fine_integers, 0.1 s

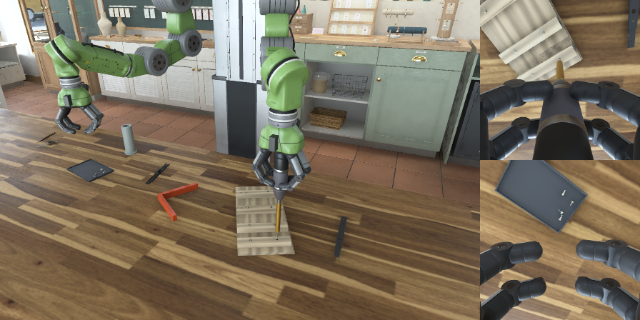R 492 -301 171, 0 0 -100, -43 91 0, 26, tips 18 -21 130, 18 21 131, -18 21 131, -18 -21 130. L 555 390 180, 2 1 -100, 9 100 1, 11, tips 19 14 130, 18 -13 130, -18 -11 130, -18 13 131. Base. Camera 1195 603 589, -80 -39 -46, -43 90 -1
49240,-30081,17053,6838,-30652,-48,2646,1842,-2136,13025,1842,2110,13076,-1842,2092,13056,-1842,-2078,13049,55474,39047,18044,1393,31203,108,1132,1868,1426,12994,1842,-1307,13019,-1842,-1127,13015,-1842,1339,13088,0,0,0

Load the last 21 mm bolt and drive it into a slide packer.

49239,-30085,17049,6838,-30654,-58,2637,1842,-2113,13023,1842,2120,13069,-1842,2135,13082,-1842,-2050,13077,55455,39050,17750,1391,31204,122,0,1836,1152,12855,2142,-507,12519,-1542,-527,12712,-1542,452,12585,-2,-5,2
